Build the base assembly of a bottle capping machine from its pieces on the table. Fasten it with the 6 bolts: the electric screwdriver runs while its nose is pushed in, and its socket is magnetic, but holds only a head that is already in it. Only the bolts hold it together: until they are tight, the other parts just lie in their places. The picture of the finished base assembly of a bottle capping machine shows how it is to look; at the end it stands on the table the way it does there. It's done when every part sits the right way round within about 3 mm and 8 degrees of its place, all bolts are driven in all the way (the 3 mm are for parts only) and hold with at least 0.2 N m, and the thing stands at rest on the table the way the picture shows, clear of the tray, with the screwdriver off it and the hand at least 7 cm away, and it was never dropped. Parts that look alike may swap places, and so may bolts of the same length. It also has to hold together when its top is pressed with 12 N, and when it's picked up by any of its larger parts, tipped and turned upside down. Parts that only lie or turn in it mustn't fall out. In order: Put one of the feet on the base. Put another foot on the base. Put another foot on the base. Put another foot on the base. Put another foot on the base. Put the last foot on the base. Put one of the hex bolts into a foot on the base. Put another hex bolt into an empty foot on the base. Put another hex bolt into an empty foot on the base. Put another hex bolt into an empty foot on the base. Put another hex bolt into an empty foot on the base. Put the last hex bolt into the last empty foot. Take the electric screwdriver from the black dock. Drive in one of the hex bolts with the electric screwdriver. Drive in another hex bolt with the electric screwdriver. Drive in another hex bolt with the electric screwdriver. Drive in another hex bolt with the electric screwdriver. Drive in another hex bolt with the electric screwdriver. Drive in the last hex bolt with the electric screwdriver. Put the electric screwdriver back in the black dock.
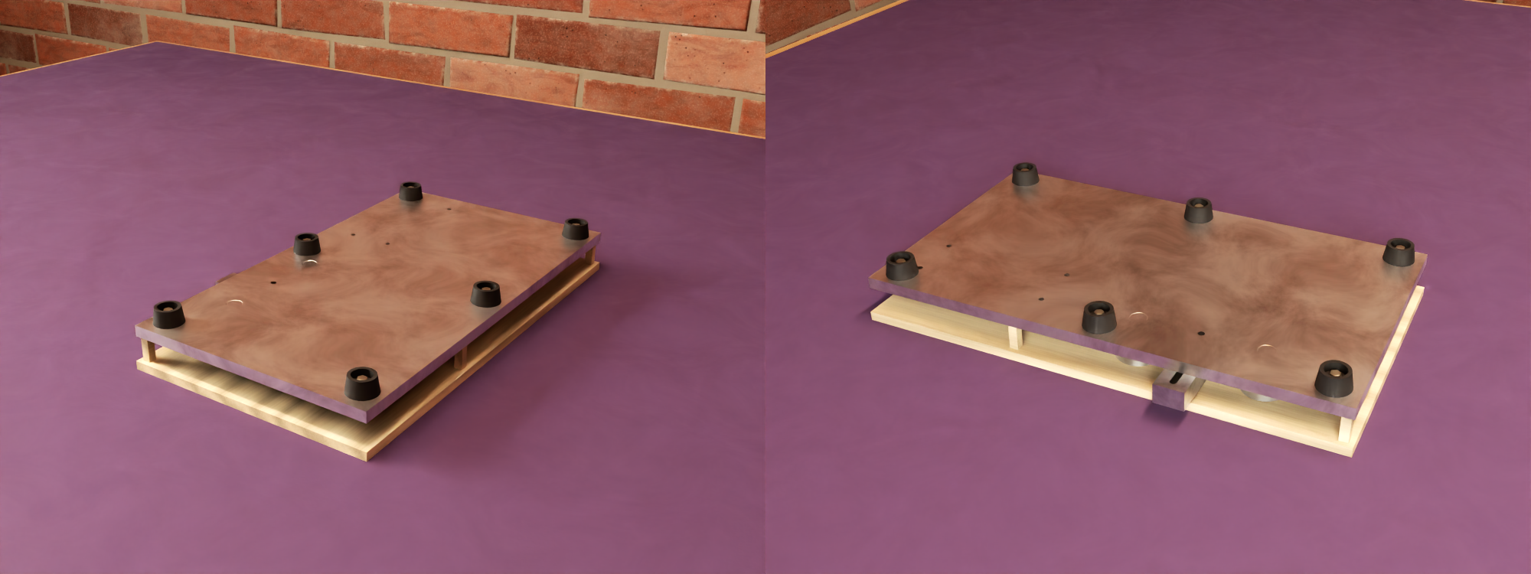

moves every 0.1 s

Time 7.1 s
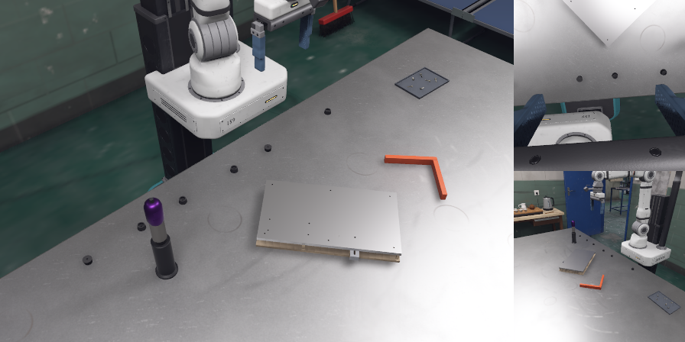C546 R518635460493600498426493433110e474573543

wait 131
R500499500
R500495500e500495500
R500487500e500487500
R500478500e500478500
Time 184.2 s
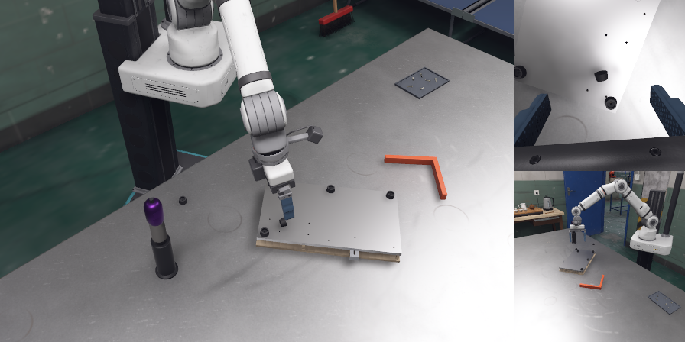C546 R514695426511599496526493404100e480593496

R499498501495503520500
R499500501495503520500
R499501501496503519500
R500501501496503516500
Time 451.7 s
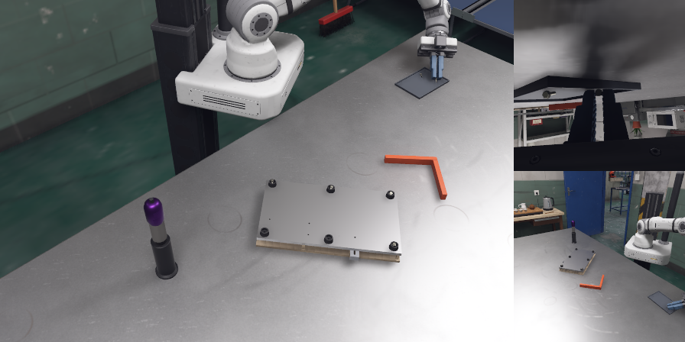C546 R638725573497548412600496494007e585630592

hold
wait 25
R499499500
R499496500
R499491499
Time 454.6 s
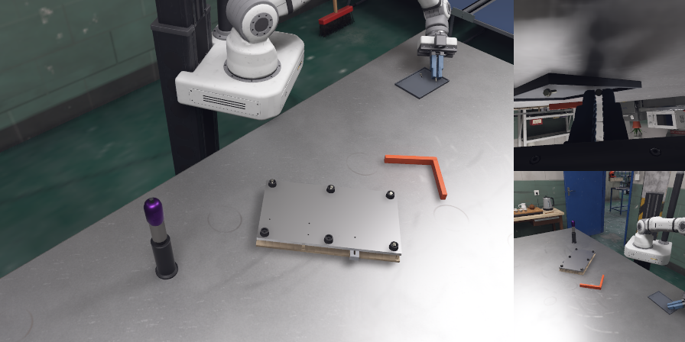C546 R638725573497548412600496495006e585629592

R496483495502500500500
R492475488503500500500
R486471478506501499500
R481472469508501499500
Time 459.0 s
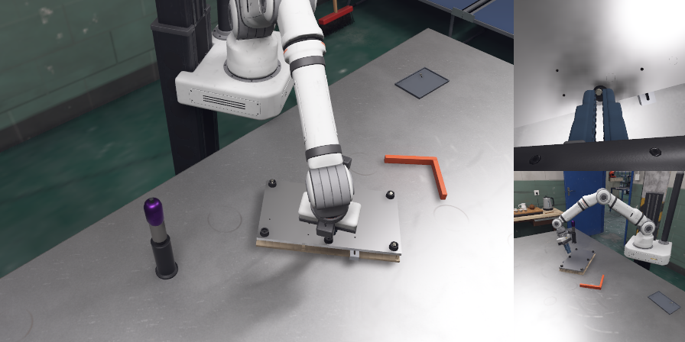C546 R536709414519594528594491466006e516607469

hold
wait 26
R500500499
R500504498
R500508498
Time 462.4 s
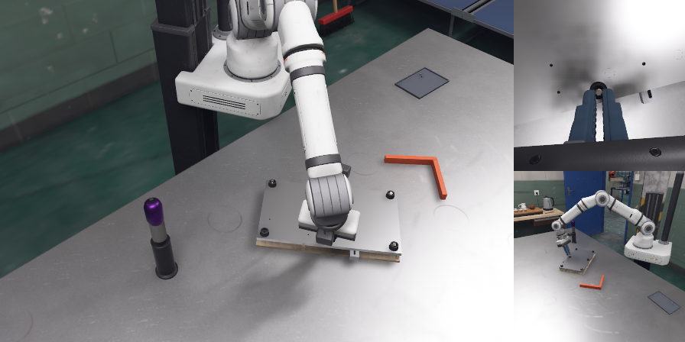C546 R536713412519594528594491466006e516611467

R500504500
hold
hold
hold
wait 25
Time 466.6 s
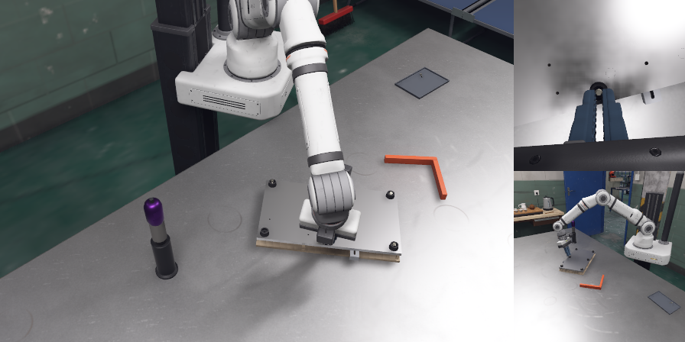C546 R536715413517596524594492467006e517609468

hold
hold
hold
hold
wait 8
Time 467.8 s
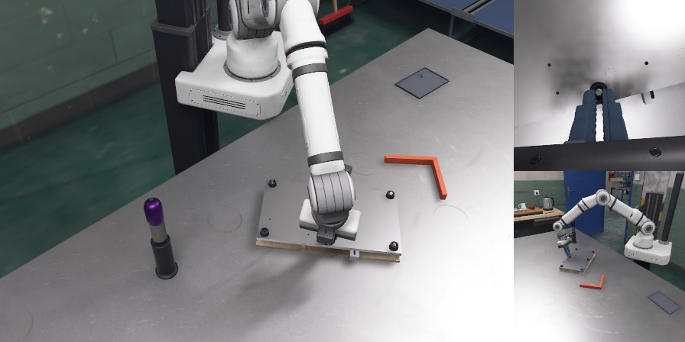C546 R536715413517596524594492467006e517609468

R500500499502500500500
R500500499504500501500
R500501499504500501500
R500501500502500501507
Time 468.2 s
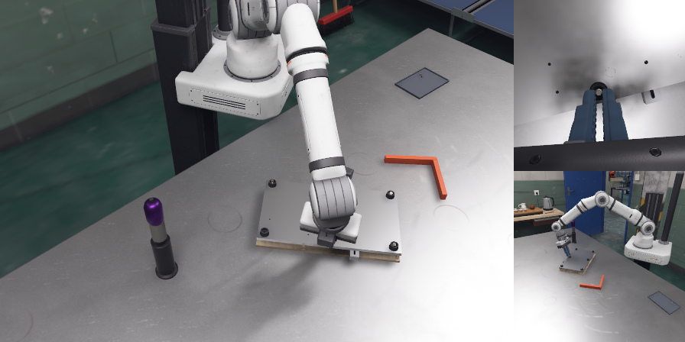C546 R536715412516595528594494466006e517612467

R500500500501500500500
hold
hold
hold
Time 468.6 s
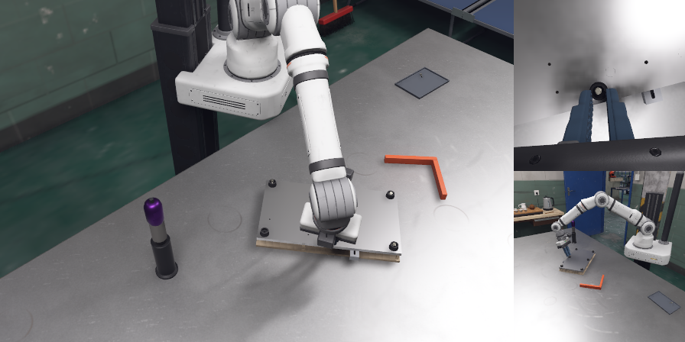C546 R536715412516594529594495466013e517612466

hold
hold
hold
hold
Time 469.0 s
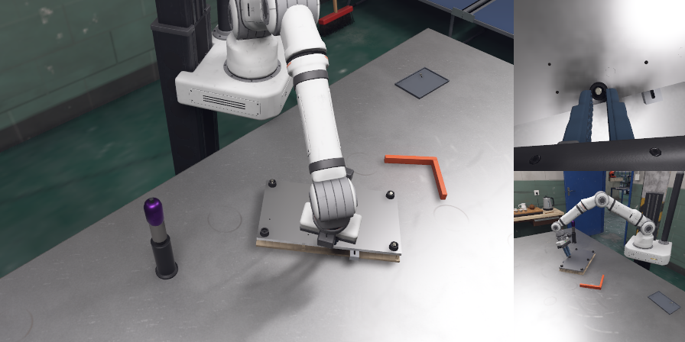C546 R536715412516594529594495466013e517612466

hold
hold
hold
hold
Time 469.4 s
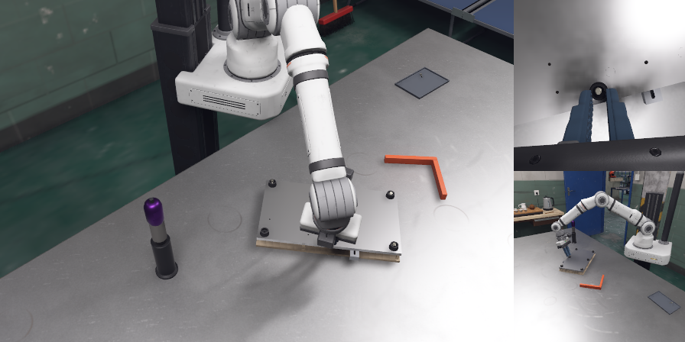C546 R536715412516594529594495466013e517612466

hold
hold
hold
hold
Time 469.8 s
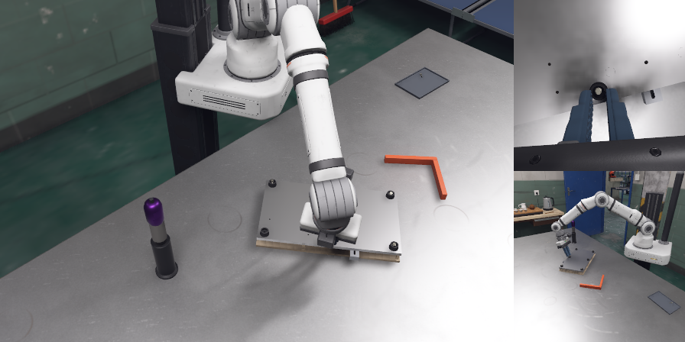C546 R536715412516594529594495466013e517612466

hold
hold
hold
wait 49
R500498501
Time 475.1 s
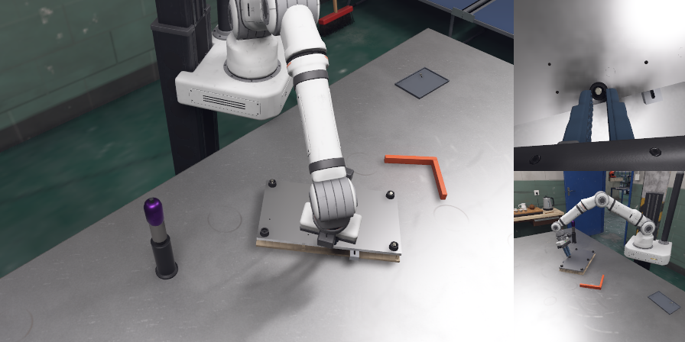C546 R536715412516594529594495466013e517612466

R501495501
R503488504499500500500
R505481510498499501500
R510478520495499502500
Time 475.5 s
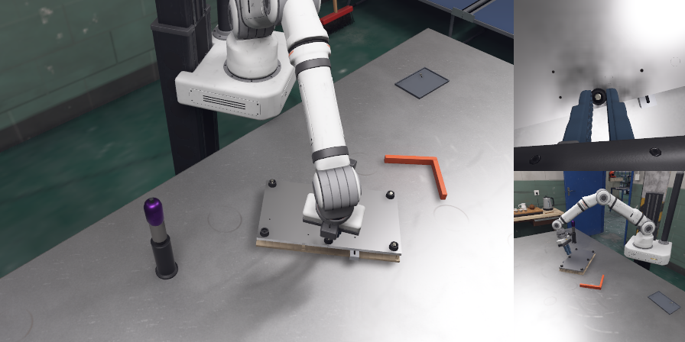C546 R538709415515595527594495467013e517608469

R515478530493498502500
R520482539491497503500
R523485544490496503500
R525489547489497503500
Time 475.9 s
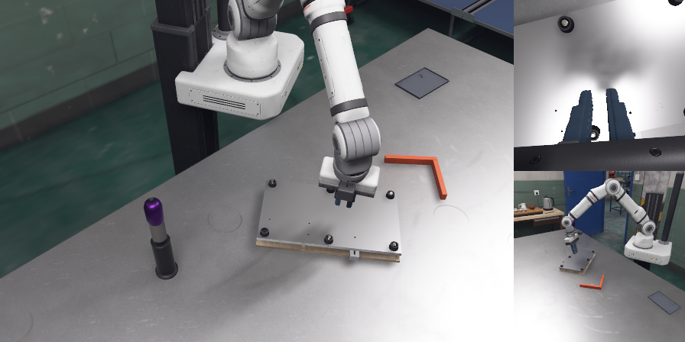C546 R546703430510598515596494471013e521592483

R525492547489497503500
R525494546490497503500
R525495546490496503500
R525496546490496502500
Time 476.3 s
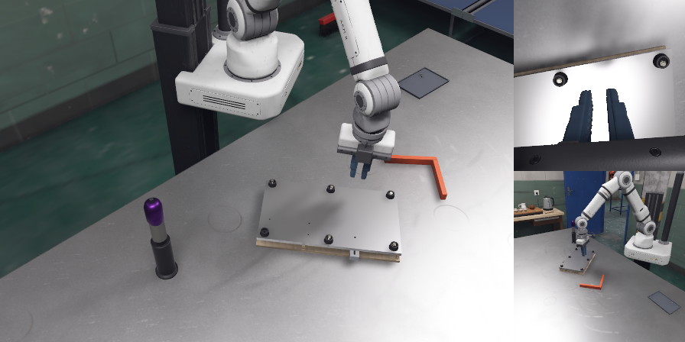C546 R555701447506600502597494476013e526580500

R526497548489496502500
R527499548489497502500
R528500548489497502500
R527499547489497502500
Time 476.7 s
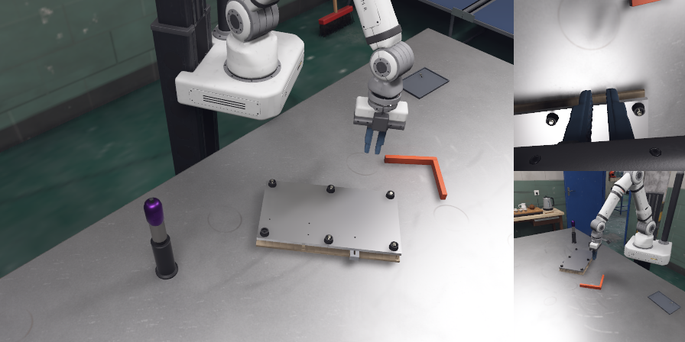C546 R567701468503599485598494482013e530573515

R526498545490496502500
R526498546490496501500
R526499547489497501500
R526499548489497501500
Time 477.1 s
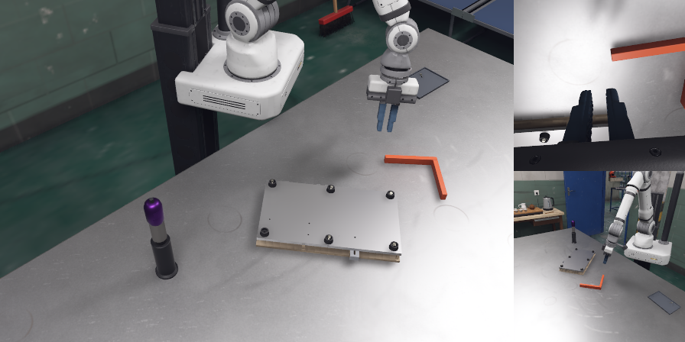C546 R577701487502595470599494488013e535570528

R526500548489497501500
R526501547489497501500
R527501548489497501500
R527502548489497501500
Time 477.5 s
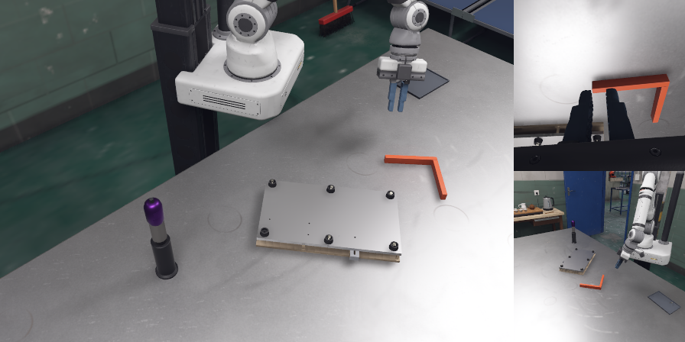C546 R588701506503590456600494494013e541571539

R526503547490497500500
R525504547489496500500
R524505547489496500500
R524505548489497501500
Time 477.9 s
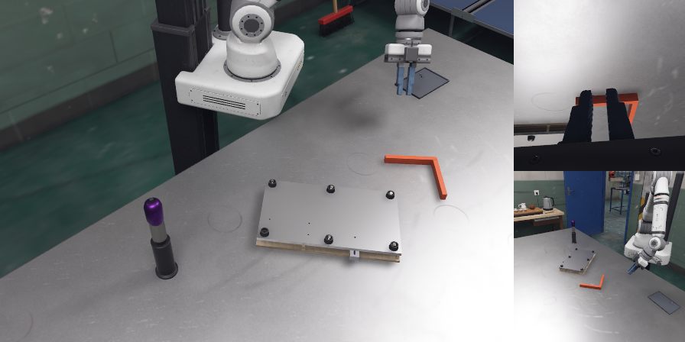C546 R598703525505582442600494500013e550575552

R526505547489497500500
R526506547489497500500
R525507546489496500500
R525508546489496500500
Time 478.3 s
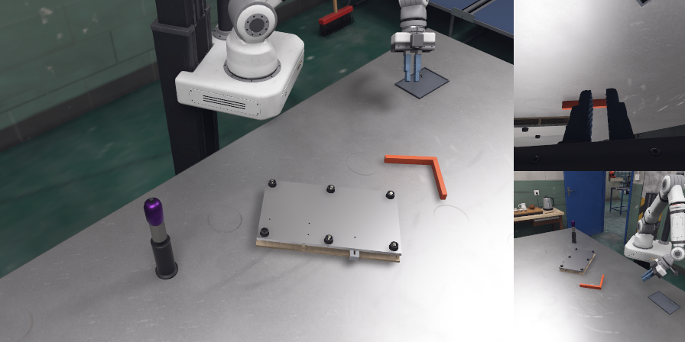C546 R608706543507572431600495505013e560583566

R525509546489496500500
R525510546489497499500
R524511546489497499500
R524513545489496499500
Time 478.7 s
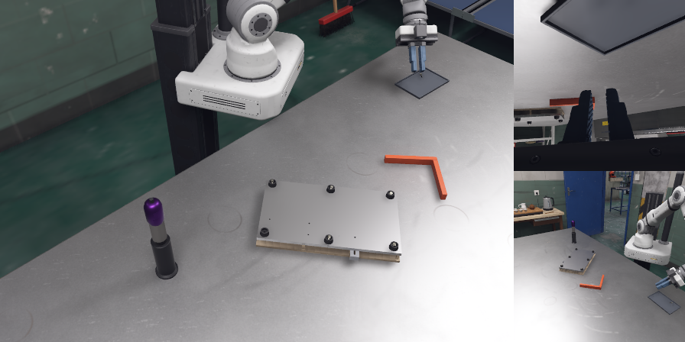C546 R618710562511560421599495510013e568595581

R523517544490496499500
R521520539491497499500
R518521532492498499500
R513520522494498499500
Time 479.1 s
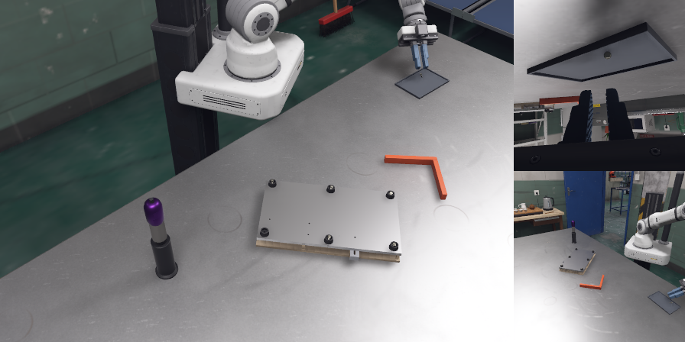C546 R625717575514551415599496514013e575611595

R508517513
R504512506499499500500
R502508502
R501505501
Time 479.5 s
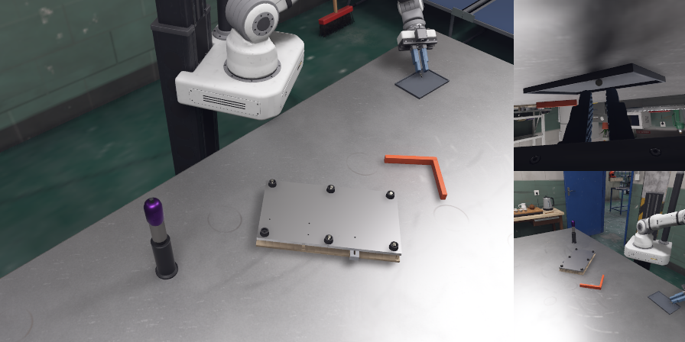C546 R627723578515548414599496515013e577618598

hold
hold
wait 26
R500501500
R500502500
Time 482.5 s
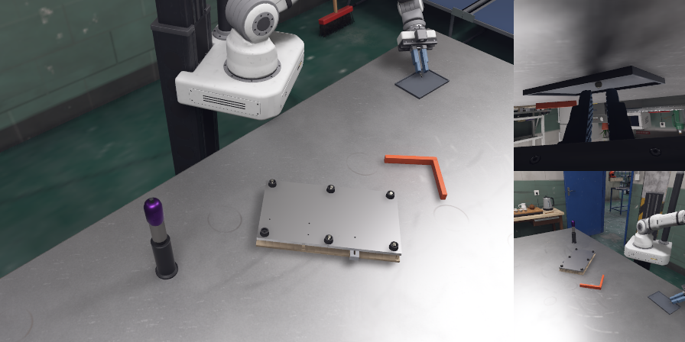C546 R627724579515548414599496515013e577618598

R500503500
R500503500
R500503500
R500503500
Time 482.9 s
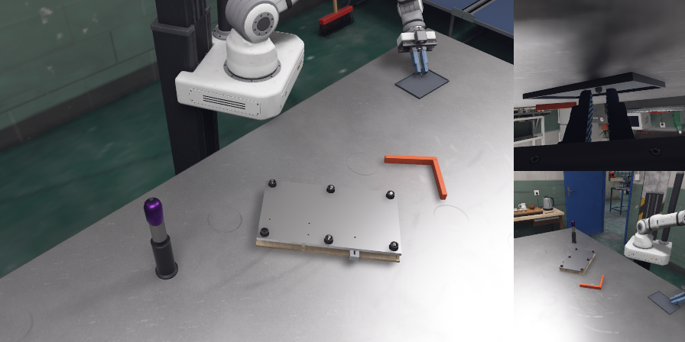C546 R627725579515548414599496515013e577619599

R500503500
R500503500
R500503500
R500500500
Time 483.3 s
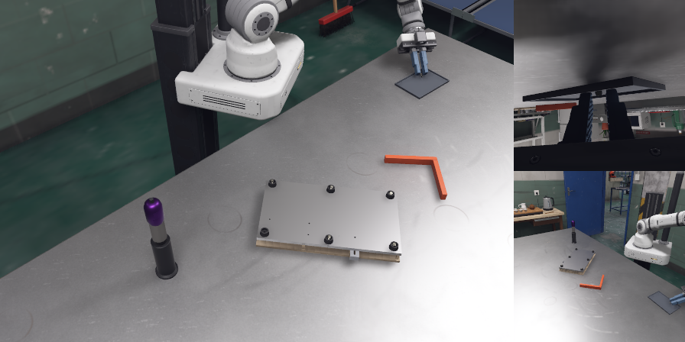C546 R628725579515548414599496515013e578620599

hold
hold
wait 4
R500500500500500500496
hold
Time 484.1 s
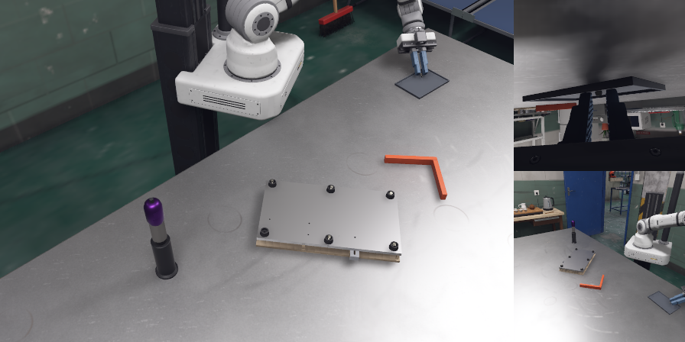C546 R628725579515548414599496515013e578620599

hold
hold
R500500500500500500497
hold
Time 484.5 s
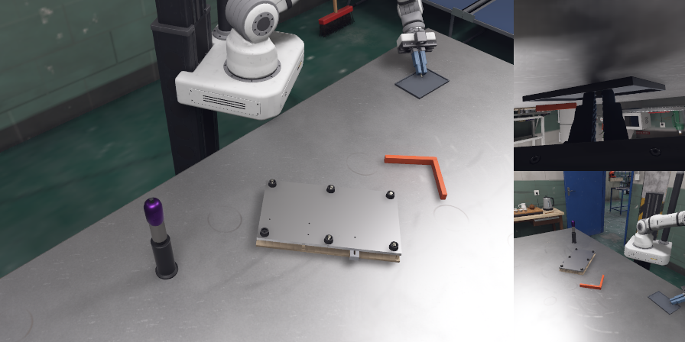C546 R628725579515548414599496515006e578620599

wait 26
R500497500
R499493499
R497485494501501500500
R493477488503503500500
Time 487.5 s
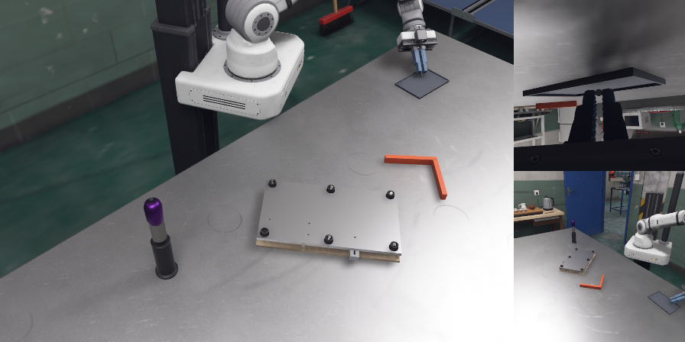C546 R627724578515548414599496515006e577617598

R486472479505506500500
R478471472507509501500
R471476465509512501500
R468480461510513500500
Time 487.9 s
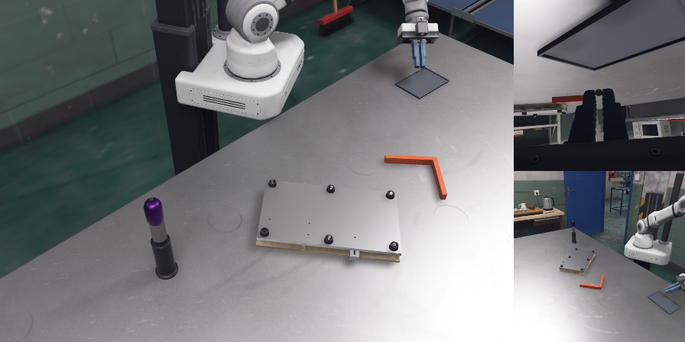C546 R620712568505556417600496504006e572602588

R466484459510513499500
R466486459510513499500
R466488458511513499500
R466490457511514498500
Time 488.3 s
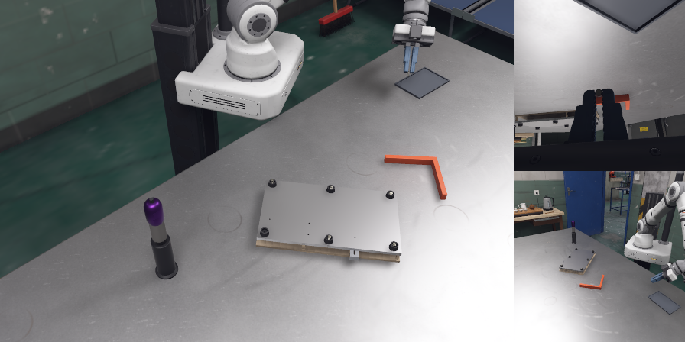C546 R606706552493568427599495485006e565589574

R466491457510514497500
R467492458510513497500
R467492458510513497500
R467493458510513497500
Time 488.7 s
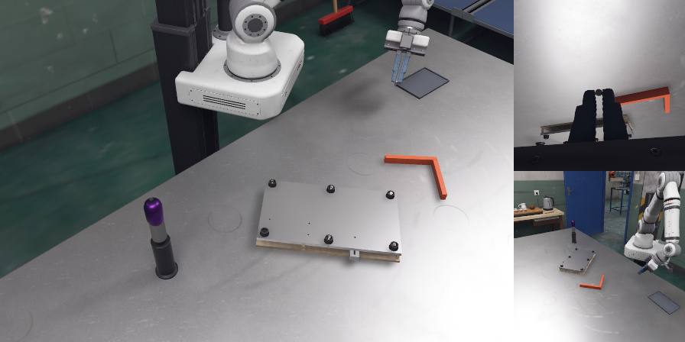C546 R594703536483578440594494467006e556578559

R466495459510513496500
R467496458509513495500
R467496457509513495500
R467496457509513495500
